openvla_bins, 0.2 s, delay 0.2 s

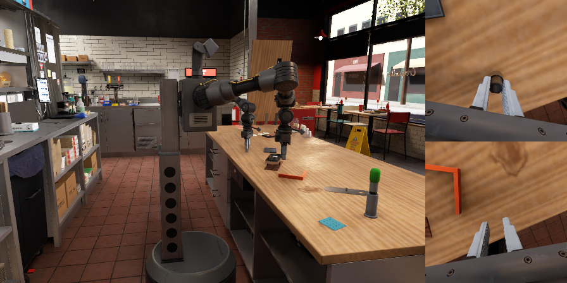R 358 76 1484, 0 98 20, -10 20 -98, 25. L 254 38 2151, 0 98 19, -51 17 -84, 21. Base. Camera 1272, 0 -98 -19

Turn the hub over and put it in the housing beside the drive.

128 128 128 128 128 128 57 127 107 124 128 128 128 0 128 128 128
